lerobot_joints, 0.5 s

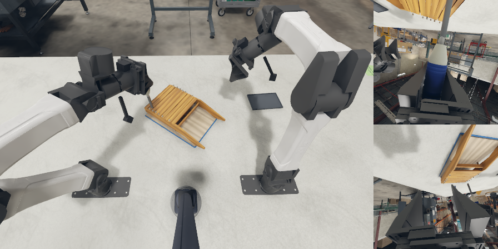R joints 4 16 77 69 53 -63, 447 -198 937, 19 62 -76, -96 29 -1, 70. L joints 28 -33 133 10 88 0, 359 133 979, 81 -47 -34, 50 87 0, 37. Camera -90 -1 1392, 55 -1 -84, -2 -100 0
{"right_j1.pos": 4.5, "right_j2.pos": 16.4, "right_j3.pos": 76.6, "right_j4.pos": 69.3, "right_j5.pos": 52.8, "right_j6.pos": -63.0, "right_grip.pos": 93, "left_j1.pos": 28.4, "left_j2.pos": -33.0, "left_j3.pos": 133.0, "left_j4.pos": 9.9, "left_j5.pos": 88.4, "left_j6.pos": -0.3, "left_grip.pos": 49}

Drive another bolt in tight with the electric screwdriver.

{"right_j1.pos": 4.5, "right_j2.pos": 16.4, "right_j3.pos": 76.6, "right_j4.pos": 69.3, "right_j5.pos": 52.8, "right_j6.pos": -63.0, "right_grip.pos": 93, "left_j1.pos": 30.6, "left_j2.pos": -31.8, "left_j3.pos": 133.0, "left_j4.pos": 10.9, "left_j5.pos": 88.3, "left_j6.pos": -1.0, "left_grip.pos": 36}
